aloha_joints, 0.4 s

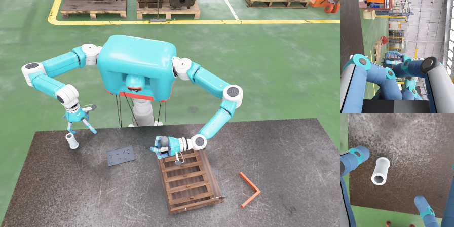R joints 90 53 -64 100 99 -99 84, 463 -178 218, 0 -1 -100, 96 -28 0, 79, tips 0 -50 123, 93 0 111, 0 42 121, -96 0 108. L joints 72 76 -79 97 25 38 -71, 548 201 265, 35 -94 0, 68 25 68, 0, tips 0 3 115, 6 0 79, 0 -11 78, -7 0 78. Torso joints 366. Base. Camera 1047 339 1105, -65 -8 -76, -18 98 4
[1.249, 1.333, -1.385, 1.689, 0.443, 0.656, -1.247, 0.00, 0.000, 0.003, 0.115, 0.006, 0.000, 0.079, 0.000, -0.011, 0.078, -0.007, 0.000, 0.078, 1.564, 0.920, -1.110, 1.743, 1.721, -1.731, 1.457, 0.63, 0.000, -0.050, 0.123, 0.093, 0.000, 0.111, 0.000, 0.042, 0.121, -0.096, 0.000, 0.108, 0.366, 0.000, 0.000, 0.000]

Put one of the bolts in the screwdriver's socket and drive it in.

[1.284, 1.344, -1.420, 1.692, 0.464, 0.659, -1.255, 0.02, 0.000, 0.003, 0.115, 0.003, 0.000, 0.019, 0.000, -0.022, 0.017, -0.021, 0.000, 0.017, 1.556, 0.718, -1.214, 1.644, 1.630, -1.624, 1.456, 0.39, 0.000, -0.038, 0.117, 0.096, 0.000, 0.109, 0.000, 0.023, 0.111, -0.097, 0.000, 0.108, 0.363, 0.000, 0.000, 0.000]
